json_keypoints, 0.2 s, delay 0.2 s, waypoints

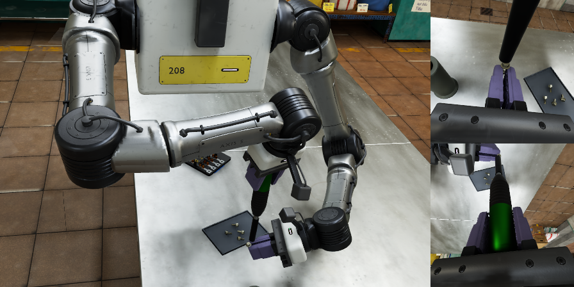R 358 70 313, -25 -10 -96, 35 -94 0, 31. L 363 86 105, -13 -90 -41, -99 14 0, 4. Base. Camera 992 -200 867, -79 21 -58, 20 98 9
{"right": {"points": [388.6, 81.9, 428.7, 349.5, 94.5, 313.1, 367.3, 46.4, 313.2]}, "left": {"points": [378.1, 194.5, 153.6, 350.8, 87.7, 104.8, 374.4, 84.3, 104.8]}, "base": [0.0, 0.0, 0.000]}

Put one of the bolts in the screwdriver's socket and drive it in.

{"right": {"points": [391.1, 82.6, 433.3, 356.7, 80.9, 318.0, 363.6, 62.1, 317.9]}, "left": {"points": [378.3, 194.3, 153.3, 352.3, 87.3, 104.6, 372.0, 84.3, 104.5]}, "base": [0.4, 0.0, 0.000]}
